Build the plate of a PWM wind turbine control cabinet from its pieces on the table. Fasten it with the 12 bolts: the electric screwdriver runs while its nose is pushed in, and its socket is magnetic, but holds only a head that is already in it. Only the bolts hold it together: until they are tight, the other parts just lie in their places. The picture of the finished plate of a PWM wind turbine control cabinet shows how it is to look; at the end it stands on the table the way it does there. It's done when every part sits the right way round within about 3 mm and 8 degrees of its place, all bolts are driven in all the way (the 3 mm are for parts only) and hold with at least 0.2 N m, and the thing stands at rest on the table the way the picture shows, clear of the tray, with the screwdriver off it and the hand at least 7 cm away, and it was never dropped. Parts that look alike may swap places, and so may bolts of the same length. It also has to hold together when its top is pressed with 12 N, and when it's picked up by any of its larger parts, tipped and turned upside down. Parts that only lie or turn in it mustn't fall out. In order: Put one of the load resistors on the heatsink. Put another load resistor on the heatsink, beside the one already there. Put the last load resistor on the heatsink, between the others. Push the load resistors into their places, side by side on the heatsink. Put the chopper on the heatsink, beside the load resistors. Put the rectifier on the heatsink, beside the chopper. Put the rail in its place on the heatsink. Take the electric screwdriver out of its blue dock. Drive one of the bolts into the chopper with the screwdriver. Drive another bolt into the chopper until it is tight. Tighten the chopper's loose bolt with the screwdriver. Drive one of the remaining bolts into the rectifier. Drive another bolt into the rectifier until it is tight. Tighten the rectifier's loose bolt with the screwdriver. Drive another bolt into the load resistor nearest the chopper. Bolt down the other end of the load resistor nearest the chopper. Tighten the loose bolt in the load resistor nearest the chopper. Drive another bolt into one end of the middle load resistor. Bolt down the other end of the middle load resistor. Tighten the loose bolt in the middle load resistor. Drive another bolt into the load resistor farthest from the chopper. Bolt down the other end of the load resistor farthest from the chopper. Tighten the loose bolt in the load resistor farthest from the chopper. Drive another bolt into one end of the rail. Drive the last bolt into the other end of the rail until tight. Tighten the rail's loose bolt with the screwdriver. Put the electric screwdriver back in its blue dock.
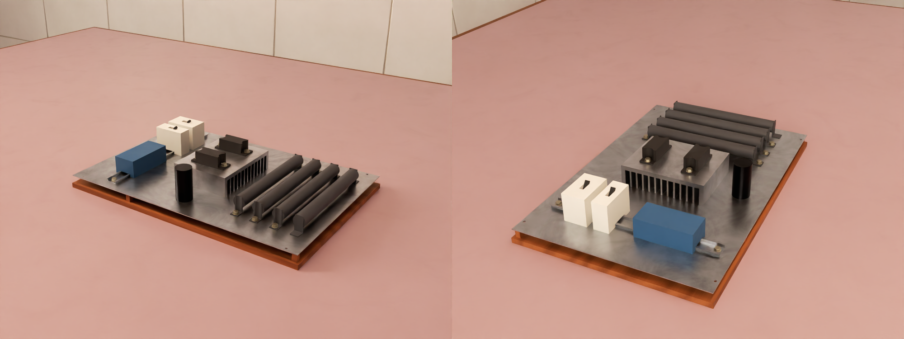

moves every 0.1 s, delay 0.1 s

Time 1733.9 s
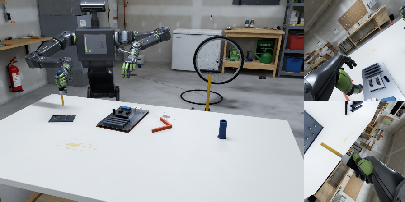C521 R349623625437531428578517439000t564597577i521538582m506536576r489536574l472542573e292601703 L457615653493594467517534593060t515491624i524415626m506416625r490460566l479461560e517562746

hold
hold
hold
hold
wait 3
